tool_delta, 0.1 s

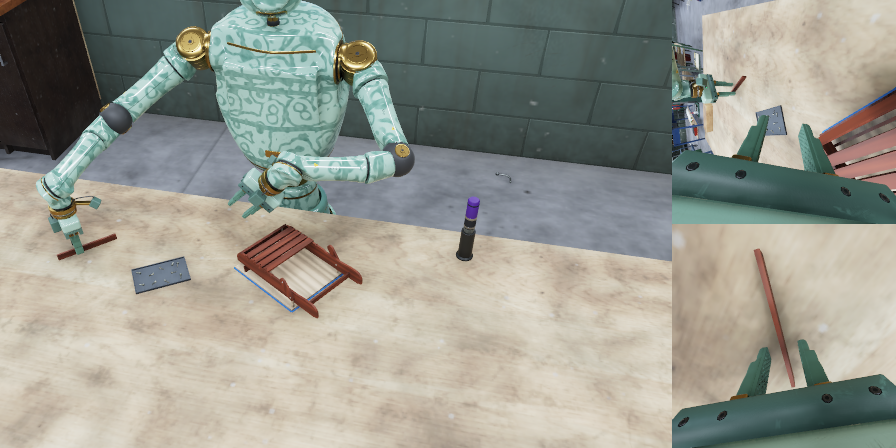R -744 1187 1312, 0 100 0, 54 0 -84, 36. L -263 1041 1300, -69 71 15, 69 71 -16, 41. Base. Camera 1214, 0 65 76, 100 0 0

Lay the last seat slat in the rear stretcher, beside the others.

R500499510500499500500 L500500500
